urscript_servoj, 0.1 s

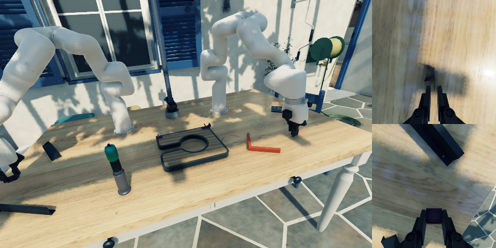R joints -14 28 -39 114 25 46 -89, 397 -736 74, 1 0 -100, 37 -93 0, 28. L joints 22 24 -38 124 -1 35 86, 530 493 60, -3 26 -97, 99 13 0, 12. Camera 1072 -184 487, -86 22 -46, 29 95 -8
servoj([-0.2505, 0.4958, -0.6803, 1.9815, 0.4341, 0.8098, -1.5544]) # right
rq_move(174) # right
servoj([0.3916, 0.4203, -0.6568, 2.1651, -0.0157, 0.6128, 1.4940]) # left
rq_move(221) # left

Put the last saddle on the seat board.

servoj([-0.1743, 0.3941, -0.7561, 1.9637, 0.3377, 0.9181, -1.4523]) # right
rq_move(255) # right
